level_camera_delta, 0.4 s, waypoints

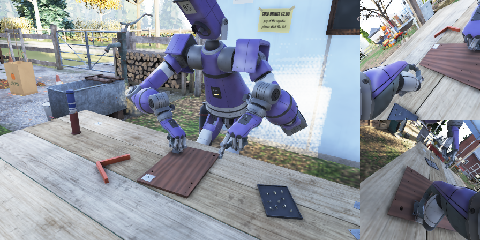R -16 484 921, -6 100 -8, 72 -1 -69, 0, tips 18 39 106, 19 54 107, 7 45 63, -10 43 56. L 193 398 750, 1 100 1, 82 -1 57, 0, tips 33 -78 94, 28 -110 121, 5 -40 64, -10 -38 59. Base. Camera 498, 0 35 94, 100 0 0

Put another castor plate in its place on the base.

R500505500499500501501t501505497i501494497m500500500r500499501 L500500500t500500500i499500500m500500500r500500501 B500500500
